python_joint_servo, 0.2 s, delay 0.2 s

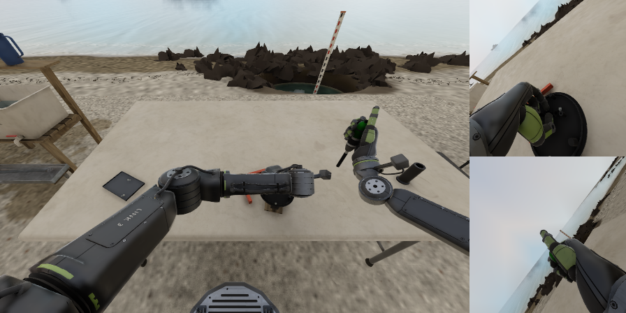R joints 27 72 -47 113 123 48 29, 552 -345 302, 81 54 20, 51 -84 22, 0, tips 68 94 80, 22 47 83, 6 36 71, -12 35 71, -28 43 74. L joints 68 -14 -91 73 27 -96 100, 474 -154 59, 7 2 -100, -96 -25 -7, 1, tips 18 -34 107, 19 -56 108, 7 -45 65, -10 -42 58, -22 -41 52. Torso joints 382. Base. Head 0 45. Camera 104 -4 594, 71 0 -71, 0 -100 0
right.servo_j([0.465, 1.261, -0.819, 1.979, 2.150, 0.844, 0.501])
right.gripper.move(0.000)
right.move_thumb(0.068, 0.094, 0.080)
right.move_index(0.022, 0.047, 0.083)
right.move_middle(0.006, 0.036, 0.071)
right.move_ring(-0.012, 0.035, 0.071)
right.move_little(-0.028, 0.043, 0.074)
left.servo_j([1.181, -0.239, -1.585, 1.272, 0.476, -1.676, 1.751])
left.gripper.move(0.001)
left.move_thumb(0.018, -0.034, 0.107)
left.move_index(0.019, -0.056, 0.108)
left.move_middle(0.007, -0.045, 0.065)
left.move_ring(-0.010, -0.042, 0.058)
left.move_little(-0.022, -0.041, 0.052)
torso.move(0.382)
base.move(0.000, 0.000, 0.000)
head.move(0.001, 0.786)

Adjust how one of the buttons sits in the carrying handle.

right.servo_j([0.467, 1.263, -0.819, 1.981, 2.155, 0.842, 0.496])
right.move_thumb(0.064, 0.096, 0.080)
right.move_index(0.022, 0.047, 0.081)
right.move_middle(0.005, 0.038, 0.070)
right.move_ring(-0.012, 0.036, 0.068)
right.move_little(-0.028, 0.043, 0.072)
left.servo_j([1.184, -0.226, -1.589, 1.285, 0.478, -1.652, 1.725])
left.gripper.move(0.000)
left.move_thumb(0.018, -0.037, 0.105)
left.move_index(0.020, -0.051, 0.106)
left.move_middle(0.007, -0.044, 0.065)
left.move_little(-0.021, -0.041, 0.053)
